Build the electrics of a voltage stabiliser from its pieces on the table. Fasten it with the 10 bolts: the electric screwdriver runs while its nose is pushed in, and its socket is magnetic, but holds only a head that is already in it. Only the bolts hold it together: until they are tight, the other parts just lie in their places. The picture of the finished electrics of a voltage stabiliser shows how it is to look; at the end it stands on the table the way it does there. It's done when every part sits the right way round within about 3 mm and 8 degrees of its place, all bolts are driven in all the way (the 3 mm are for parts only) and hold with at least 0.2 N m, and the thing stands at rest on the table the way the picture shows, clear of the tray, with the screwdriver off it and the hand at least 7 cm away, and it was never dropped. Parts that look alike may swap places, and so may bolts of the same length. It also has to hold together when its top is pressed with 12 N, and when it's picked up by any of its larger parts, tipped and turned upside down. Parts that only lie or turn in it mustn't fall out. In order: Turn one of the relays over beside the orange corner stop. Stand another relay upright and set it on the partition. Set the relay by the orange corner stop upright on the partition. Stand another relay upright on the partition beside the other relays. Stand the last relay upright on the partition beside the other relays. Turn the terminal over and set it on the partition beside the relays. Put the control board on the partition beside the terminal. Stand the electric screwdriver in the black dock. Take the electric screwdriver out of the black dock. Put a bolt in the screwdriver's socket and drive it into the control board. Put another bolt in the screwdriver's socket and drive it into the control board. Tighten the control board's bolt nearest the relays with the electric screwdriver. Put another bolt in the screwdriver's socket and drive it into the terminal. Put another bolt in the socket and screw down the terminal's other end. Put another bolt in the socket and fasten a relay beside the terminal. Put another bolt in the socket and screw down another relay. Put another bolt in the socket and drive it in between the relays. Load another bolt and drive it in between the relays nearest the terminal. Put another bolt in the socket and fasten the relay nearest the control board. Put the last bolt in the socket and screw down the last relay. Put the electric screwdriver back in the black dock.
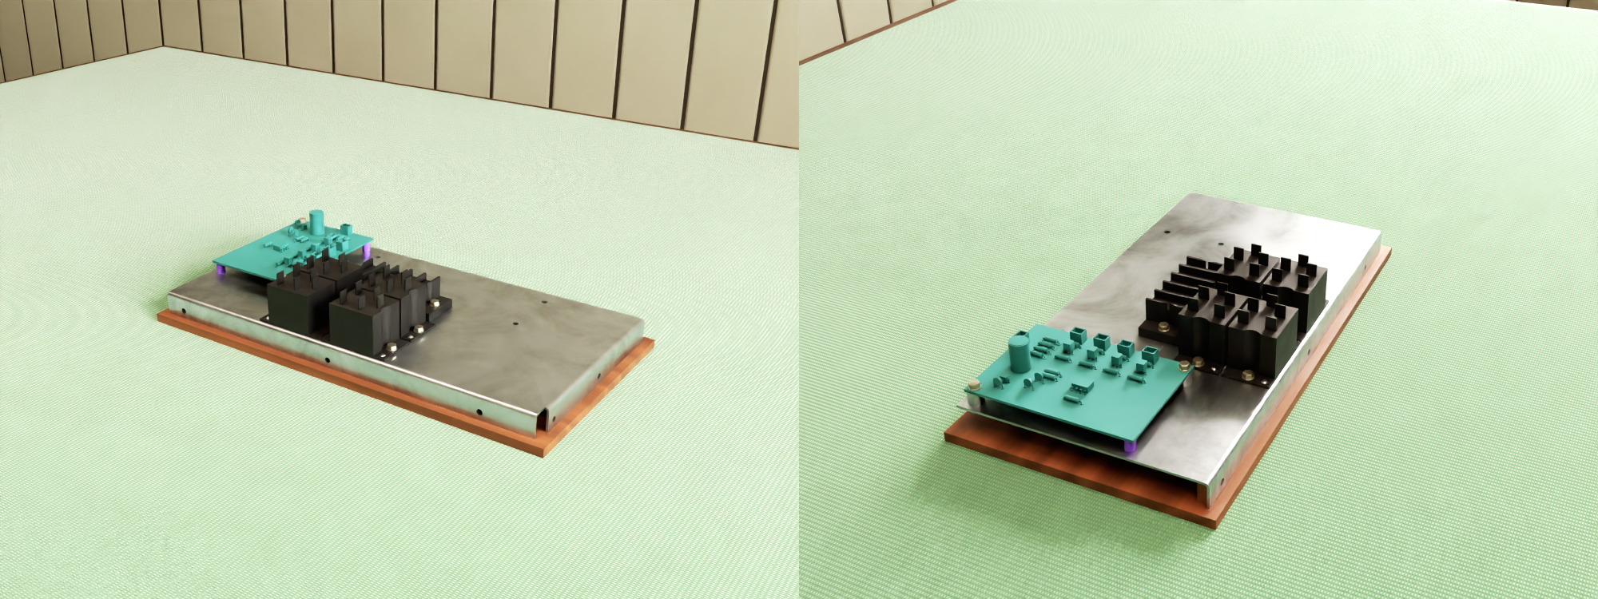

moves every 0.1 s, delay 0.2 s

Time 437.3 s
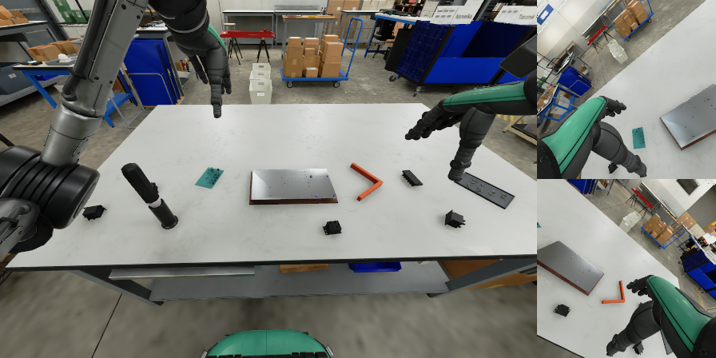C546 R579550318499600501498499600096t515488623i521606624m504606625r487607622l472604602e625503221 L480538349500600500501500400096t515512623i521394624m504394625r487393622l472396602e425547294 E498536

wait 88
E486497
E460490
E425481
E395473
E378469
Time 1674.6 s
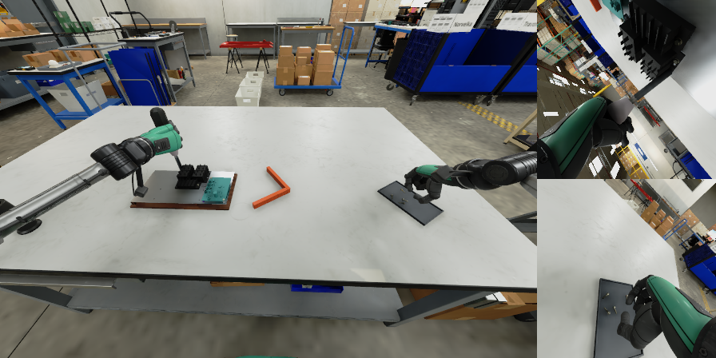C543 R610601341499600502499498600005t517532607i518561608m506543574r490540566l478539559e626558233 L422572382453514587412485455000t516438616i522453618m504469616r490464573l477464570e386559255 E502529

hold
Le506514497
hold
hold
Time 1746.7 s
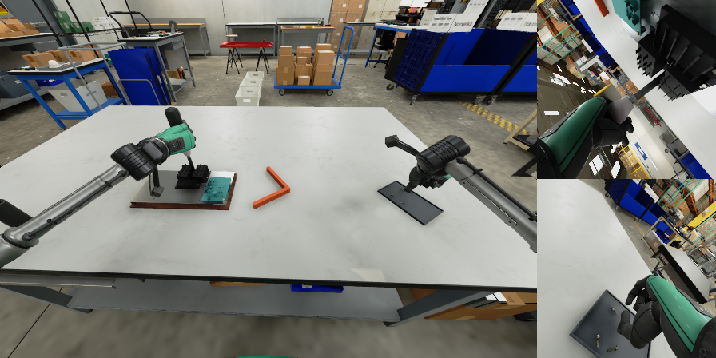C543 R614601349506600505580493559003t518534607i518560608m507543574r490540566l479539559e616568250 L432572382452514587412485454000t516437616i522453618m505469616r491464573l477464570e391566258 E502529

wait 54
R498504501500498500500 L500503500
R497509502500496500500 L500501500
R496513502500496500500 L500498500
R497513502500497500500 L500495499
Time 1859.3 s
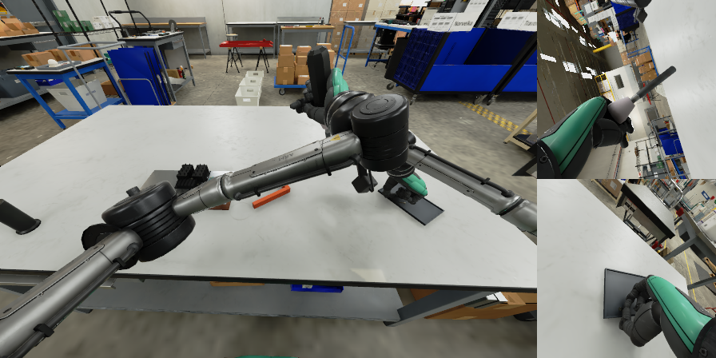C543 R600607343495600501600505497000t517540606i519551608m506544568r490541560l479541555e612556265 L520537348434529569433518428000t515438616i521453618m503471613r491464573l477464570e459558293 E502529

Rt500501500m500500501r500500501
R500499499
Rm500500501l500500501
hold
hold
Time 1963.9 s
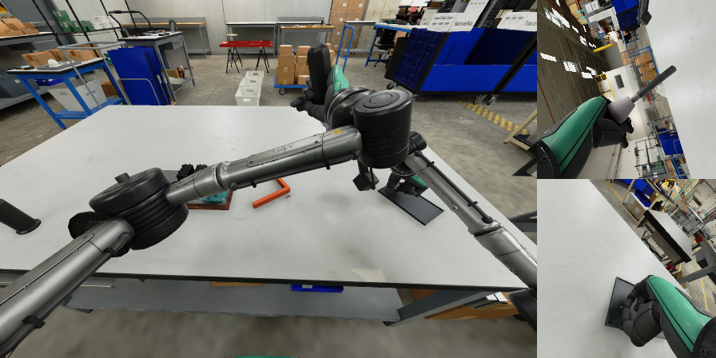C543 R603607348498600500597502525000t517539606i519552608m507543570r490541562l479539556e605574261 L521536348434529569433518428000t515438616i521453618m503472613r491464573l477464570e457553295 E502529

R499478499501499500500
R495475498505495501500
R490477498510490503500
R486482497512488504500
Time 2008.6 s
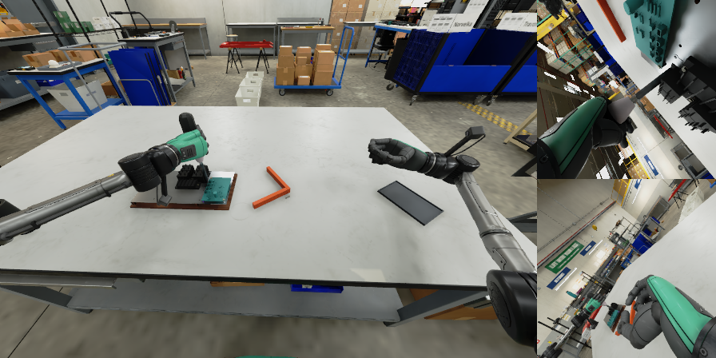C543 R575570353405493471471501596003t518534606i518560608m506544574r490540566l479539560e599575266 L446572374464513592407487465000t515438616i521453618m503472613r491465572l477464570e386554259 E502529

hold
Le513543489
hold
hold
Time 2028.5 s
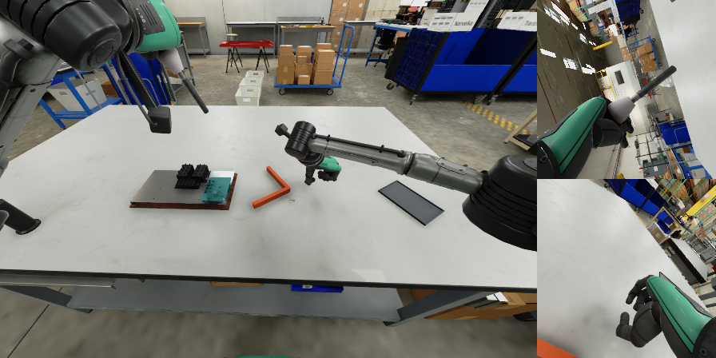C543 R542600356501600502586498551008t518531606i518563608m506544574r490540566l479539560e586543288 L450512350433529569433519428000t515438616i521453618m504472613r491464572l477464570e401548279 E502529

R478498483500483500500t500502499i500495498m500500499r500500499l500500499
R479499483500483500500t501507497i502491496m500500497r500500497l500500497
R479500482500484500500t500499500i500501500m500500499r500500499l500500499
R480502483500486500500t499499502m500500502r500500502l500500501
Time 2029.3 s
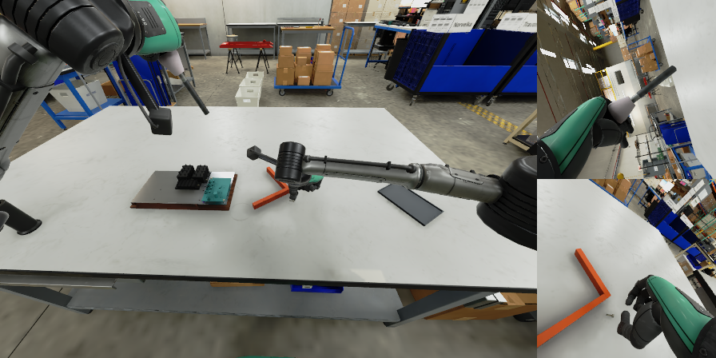C543 R525599343501600503556497583004t517533606i518560607m506544574r490540565l479539559e589543287 L450512350433529569433519428000t515438616i521453618m504472613r491464572l477464570e401549279 E502529

R500501499
hold
hold
hold
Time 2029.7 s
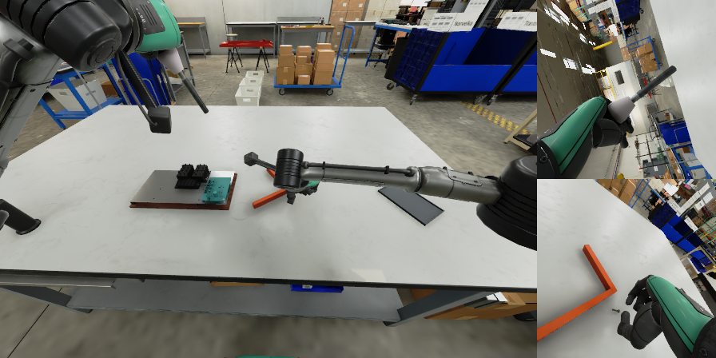C543 R523602341501600503552498585004t517533606i518561607m506544574r490540566l479539559e589543287 L450512350433529569433519428000t515438616i521453618m504472613r491464572l477464570e401549279 E502529

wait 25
R499501500500501500500
R497507500500503500500
R496512501500504500500
R497513501500504500500
R498511501500503500500
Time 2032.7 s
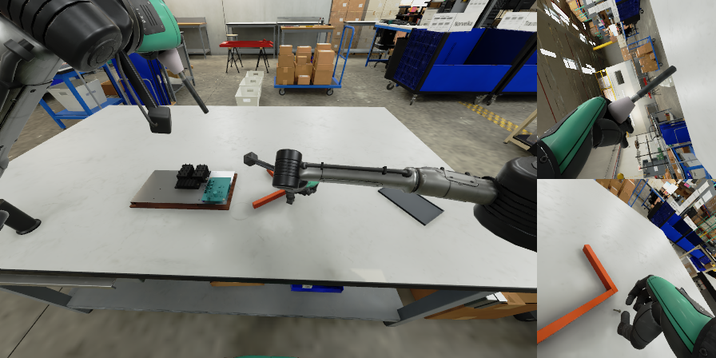C543 R522603341500600502554498584004t517533606i518561607m506544574r490540566l479539559e588544287 L450512350433529569433519428000t515438616i521453618m504472613r491464572l477464570e401549279 E502529

R499508500
R499506499
hold
hold
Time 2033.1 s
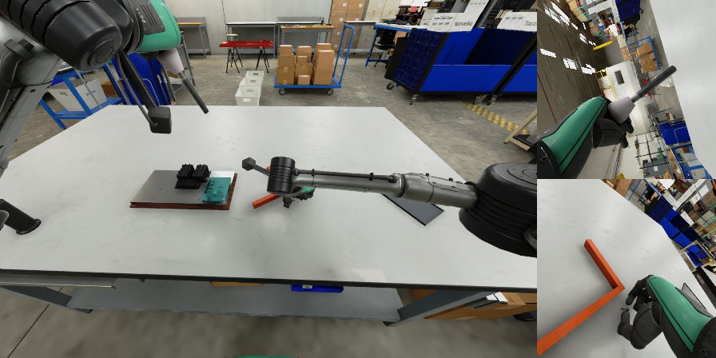C543 R521607342501600502557498582004t517533606i518561607m506544574r490540566l479539559e585547288 L450512350433529569433519428000t515438616i521453618m504472613r491464572l477464570e401549279 E502529

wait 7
R501500500
R501501500
R501502500
Rt500504500i500497500
Rt500505500i500496500
Ri500496500
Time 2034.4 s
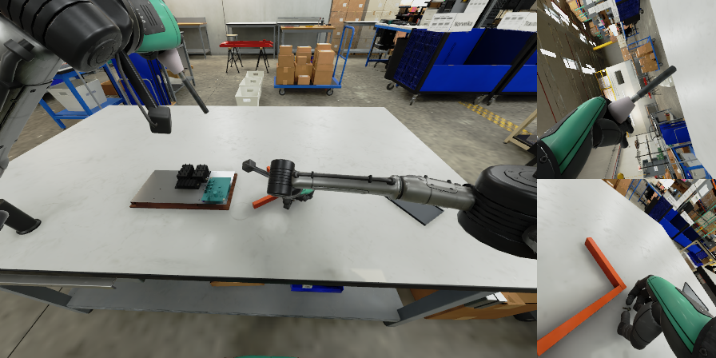C543 R521609342501600502557498582004t517533606i518561607m506544574r490540566l479539559e585547288 L450512350433529569433519428000t515438616i521453618m504472613r491464572l477464570e401549279 E502529

Ri500496501
Ri500496501
Rt500501500i500496500
Rt500502500i500495500
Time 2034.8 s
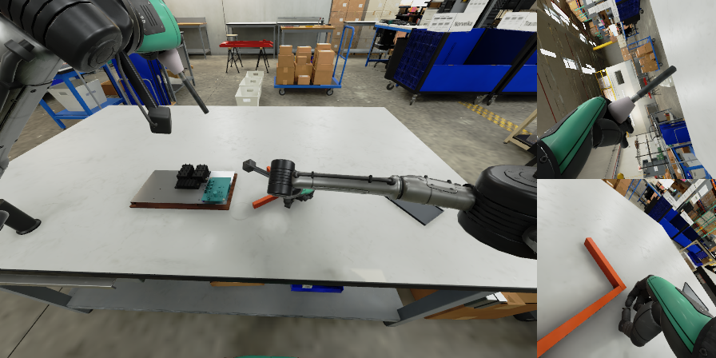C543 R522609342501600502557498582000t517538606i519557607m506544574r490540566l479539559e585547288 L450512350433529569433519428000t515438616i521453618m504472613r491464572l477464570e401549279 E502529

Rt500503500e500523494
Rt500504500i500497500
Rt501500500i500499500
Rt501501499i501498499m500500498r500500498l500501499
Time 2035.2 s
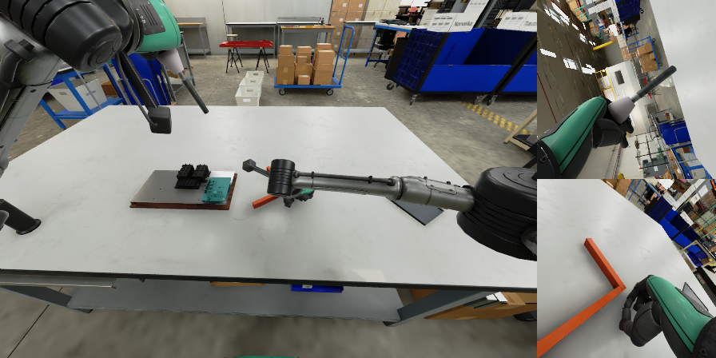C543 R521609342501600503557498582000t517539606i519553608m506544574r490540566l479539559e586550287 L450512350433529569433519428000t515438616i521453618m504472613r491464572l477464570e401549279 E502529

R501500499m500500497r500500497l501501498
R500498499t500501499i500499499m500500497r500500497l501500497
R500496500m500500497l500500498
R500494500
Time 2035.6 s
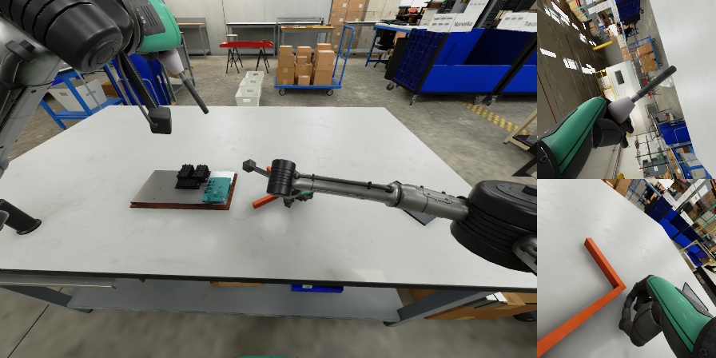C543 R522609342501600502557498582000t518539606i520552608m506544572r490540564l479540558e586553286 L450512350433529569433519428000t515438616i521453618m504472613r491464572l477464570e401549279 E502529

R500494499m500500499
R500497499
hold
Rt499500500m500500501
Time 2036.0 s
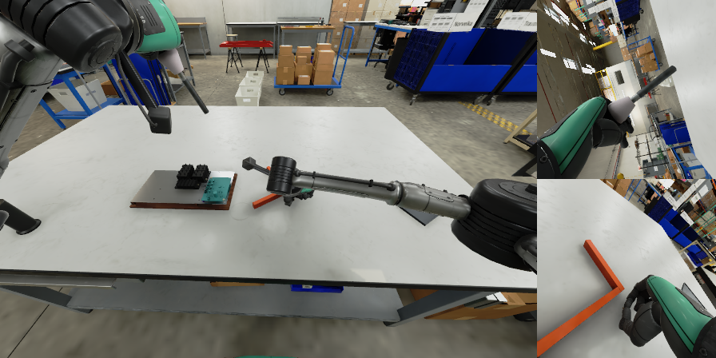C543 R522607342501600502557498582000t518540606i519553608m507544569r490540562l479539556e586552286 L450512350433529569433519428000t515438616i521453618m504472613r491464572l477464570e401549279 E502529

hold
hold
Rt501500500
hold
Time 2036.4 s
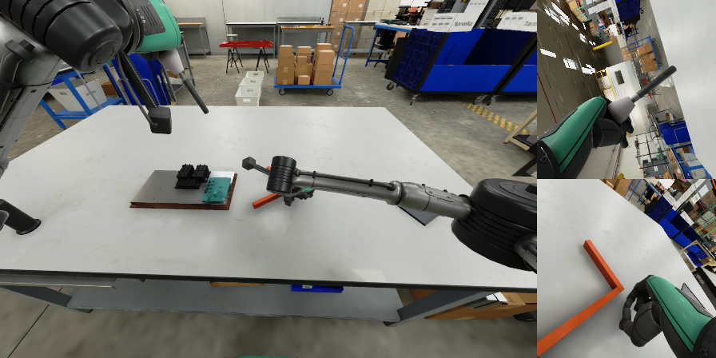C543 R522607342501600502557498582000t517539606i519553608m507544570r490540562l478539556e586552286 L450512350433529569433519428000t515438616i521453618m504472613r491464572l477464570e401549279 E502529

hold
hold
hold
hold
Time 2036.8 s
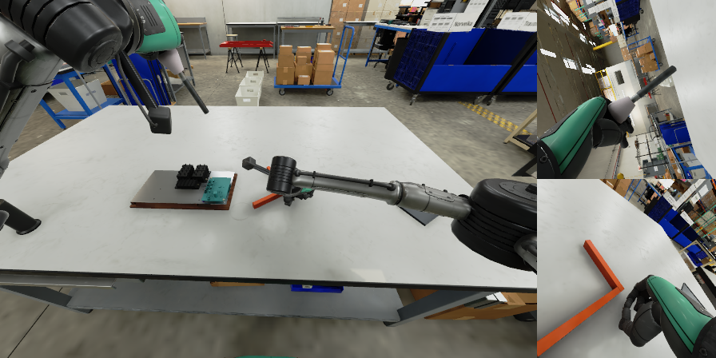C543 R522607342501600502557498582000t518539606i519553607m507544570r490540562l478539556e586552286 L450512350433529569433519428000t515438616i521453618m504472613r491464572l477464570e401549279 E502529

Rt499500500
hold
hold
hold
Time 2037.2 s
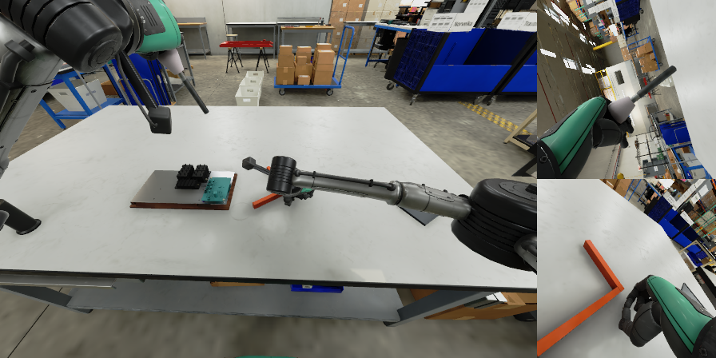C543 R522607342501600502557498582000t518539606i519553607m507544570r490540562l478539556e586552286 L450512350433529569433519428000t515438616i521453618m504472613r491464572l477464570e401549279 E502529

R500498500500501500500
R500490500500502500500
R501480500500504500500
R506472499500507499500
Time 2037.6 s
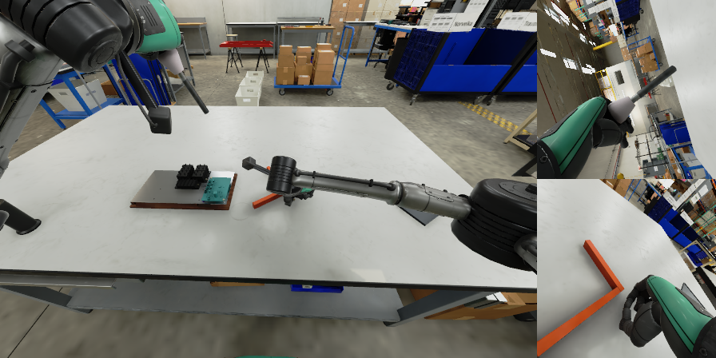C543 R521607342501600502558498582000t517539606i519553607m507544570r490540562l478539556e586552286 L450512350433529569433519428000t515438616i521453618m504472613r491464572l477464570e401549279 E502529

R513471499500509499500
R529481499500511500500
R543493499500513500500e525495489
R551500499500515500500
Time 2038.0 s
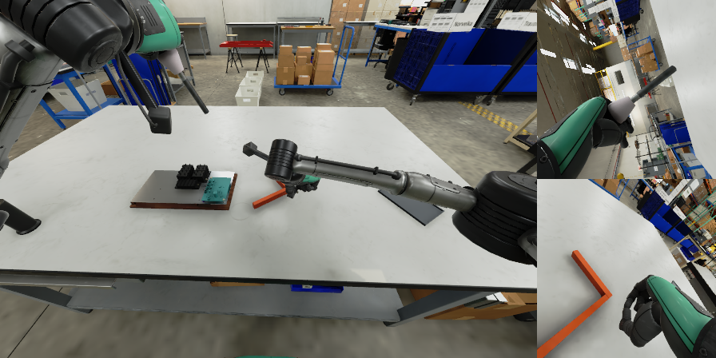C543 R524597342501600502565497576000t517539606i519553607m507544570r490540562l478539556e586549287 L450512350433529569433519428000t515438616i521453618m504472613r491464572l477464570e401549279 E502529

R553500499500516500500
R553501499500516500500
R553501499500516500500e524496484
R552500500500516499500
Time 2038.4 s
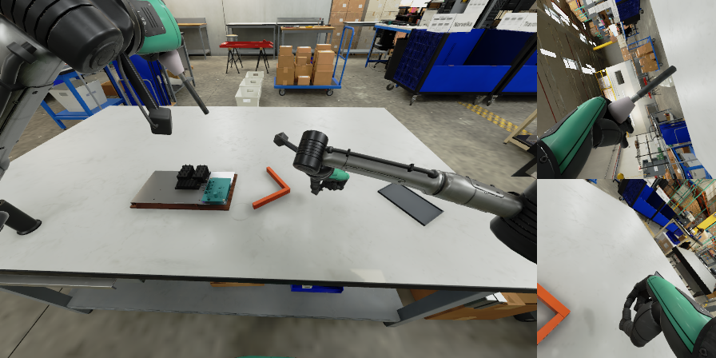C543 R541596342501600502577498563000t517539606i519553607m507544570r490540562l478539556e597549281 L450512350433529569433519428000t515438616i521453618m504472613r491464572l477464570e401549279 E502529

R552499500500516499500
R550498500500515500500
R546500500500513500500
R531511500499510500500
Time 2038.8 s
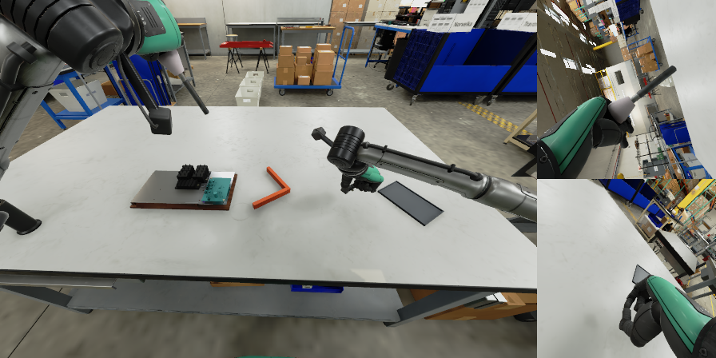C543 R566596342502600502591497541000t517539606i519553607m507544570r490540562l478539556e607547274 L450512350433529569433519428000t515438616i521453618m504472613r491464572l477464570e401549279 E502529

R516523500499509499500e500505499
R506526500500507499500
R502523500501505499500
R500517499
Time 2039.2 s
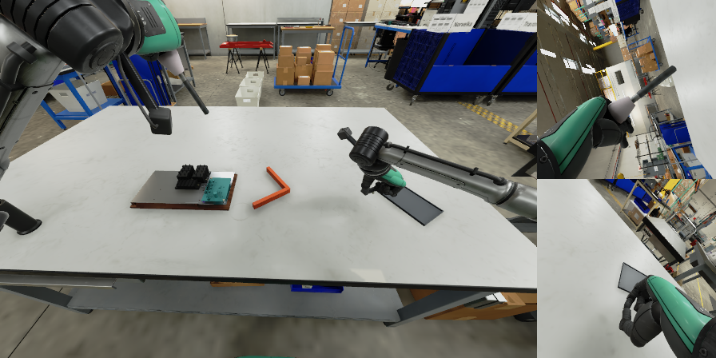C543 R580601342502600501597498526000t517539606i519553607m507544570r490540562l478539556e610548270 L450512350433529569433519428000t515438616i521453618m504472613r491464572l477464570e401549279 E502529

R500512498500501500500
R500506499
Rt500499500i500501500
Rt500498500i500502500
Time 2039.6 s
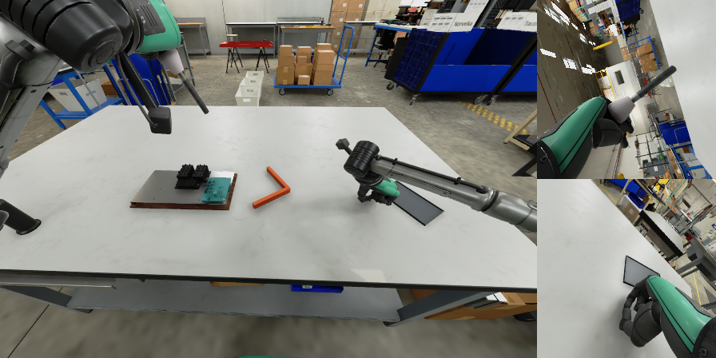C543 R581608342503600501598497521000t517539606i519553607m507544570r490540562l478539556e609551270 L450512350433529569433519428000t515438616i521453618m504472613r491464572l477464570e401549279 E502529

Rt500497500i500503500
Rt500497500i499503500
Rt500496500i499504500
hold
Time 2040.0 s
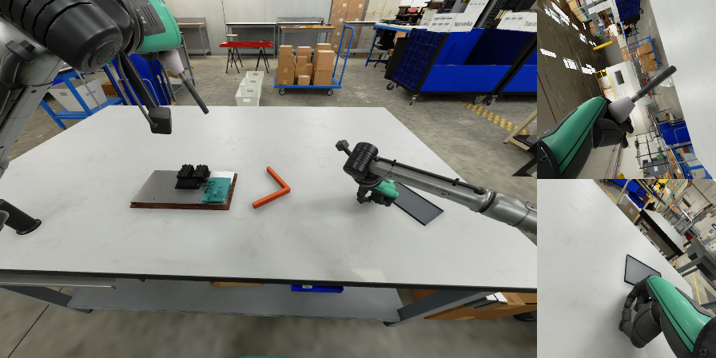C543 R581609342503600501598497521000t517537606i519554607m507544570r490540562l478539556e609551271 L450512350433529569433519428000t515438616i521453618m504472613r491464572l477464570e401549279 E502529

hold
hold
R500499499
R500497499
R500494499t500501500i500501500m500500501r500500501l500500501
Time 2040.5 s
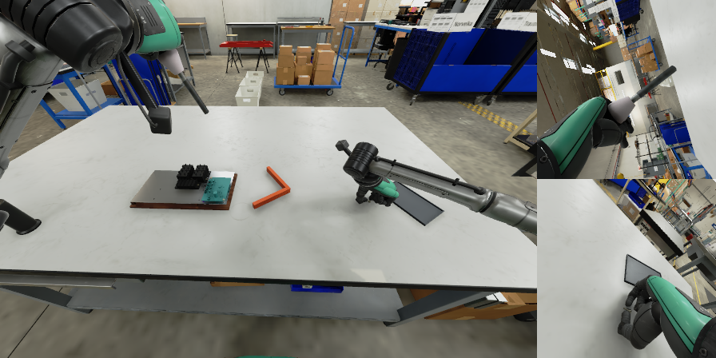C543 R581609342503600501598497521002t517534606i518558607m507544570r490540562l478539556e609551271 L450512350433529569433519428000t515438616i521453618m504472613r491464572l477464570e401549279 E502529

R500490500i500502501m500500502r500500502l500500502
R500488500
R500492499m500500502r500500502l500500502
R500497499t501500501m500500502r500500502
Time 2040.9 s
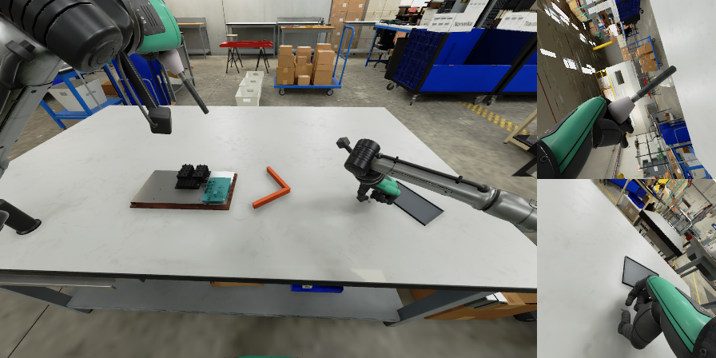C543 R580606342503600501598497521002t517534606i518559608m507544572r490540564l478539558e609551271 L450512350433529569433519428000t515438616i521453618m504472613r491464572l477464570e401549279 E502529

hold
hold
hold
Rl501500500
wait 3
R500499499500499500500t500499500i500501500
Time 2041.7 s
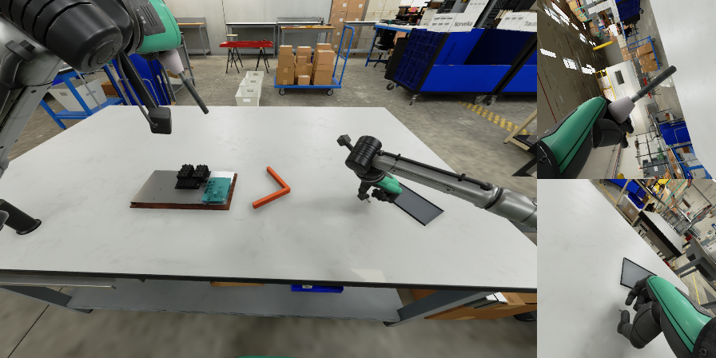C543 R581605342503600501598497521003t518534607i518560608m507544574r490540566l479539559e609550271 L450512350433529569433519428000t515438616i521453618m504472613r491464572l477464570e401549279 E502529

R500499500500493500500
R501499500500486500500
R501499500500481500500
R500499499500480500500e513492487
R500499499501480500500
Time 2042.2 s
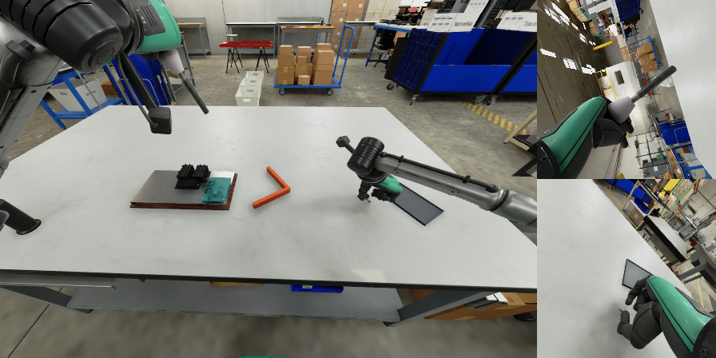C543 R580605342503600501596497527004t518534607i518561608m507544574r490540566l479539559e611550269 L450512350433529569433519428000t515438616i521453618m504472613r491464572l477464570e401549279 E502529

R500499500501481501500
R500500500500481501500
R500499500500481500500
R500499500500481500500
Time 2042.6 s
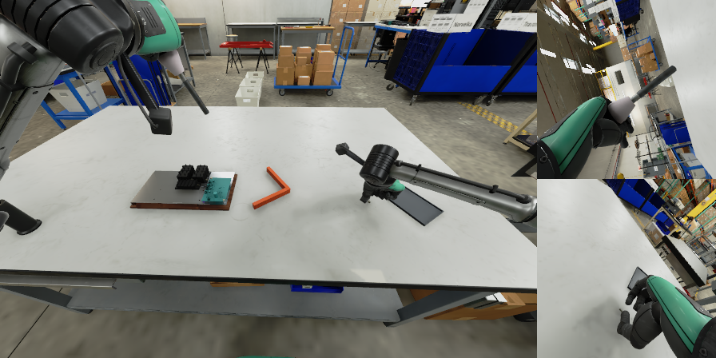C543 R580605342502600502583497556004t518533607i518561608m507544574r490540566l479539559e616547263 L450512350433529569433519428000t515438616i521453618m504472613r491464572l477464570e401549279 E502529

R500499499500480500500
R501499499500480501500
R501499500501481501500
R500499500501481500500
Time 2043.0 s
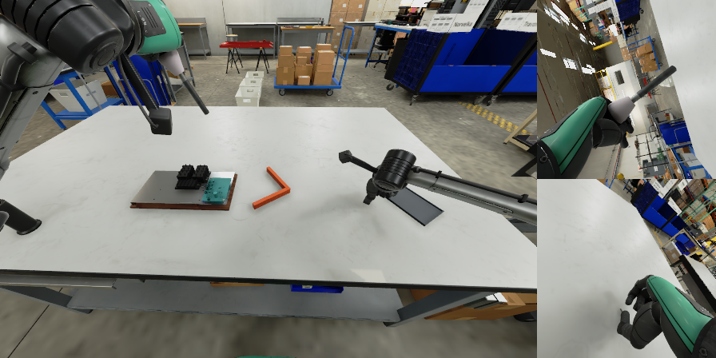C543 R580605342502600502563497577004t518533607i518561608m507544574r490540566l479539559e620546258 L450512350433529569433519428000t515438616i521453618m504472613r491464572l477464570e401549279 E502529

R500499499500481500500
R500499499500481500500
R501499500500481501500
R500499500500480501500
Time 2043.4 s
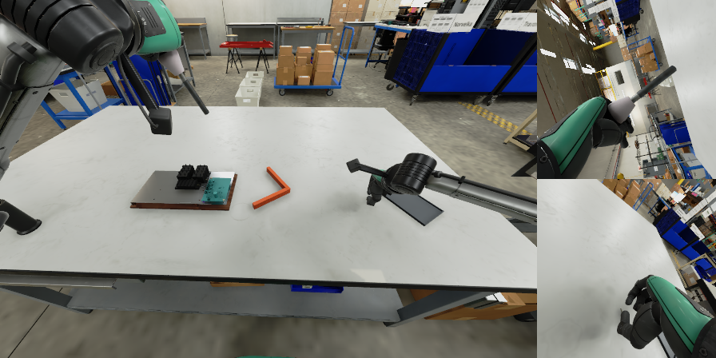C543 R580605342501600502539497592004t518533607i518561608m507544574r490540566l479539559e624544252 L450512350433529569433519428000t515438616i521453618m504472613r491464572l477464570e401549279 E502529

R501499500500481500500
R500499500501481500500
R500499500501481501500
R500499500500480501500e503494495
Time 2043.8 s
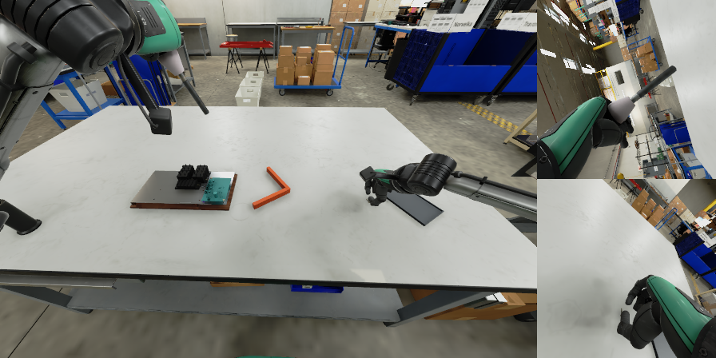C543 R580605342501600502512498599004t518533607i518561608m507544574r490540566l479539559e626543247 L450512350433529569433519428000t515438616i521453618m504472613r491464572l477464570e401549279 E502529

R501499500500481500500
R501499500500481500500
R501500499500481500500
R500499499500480500500
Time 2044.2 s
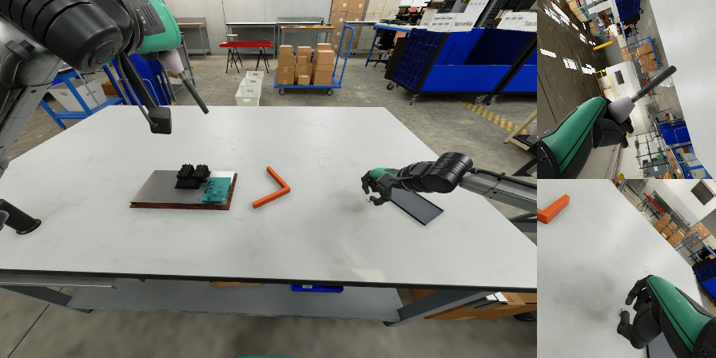C543 R580604342500600502483498599004t518533607i518561608m507544574r490540566l479539559e627541245 L450512350433529569433519428000t515438616i521453618m504472613r491464572l477464570e401549279 E502529

R500499500500480500500
R500499500500480500500
R500499500500480501500
R500499500500480501500
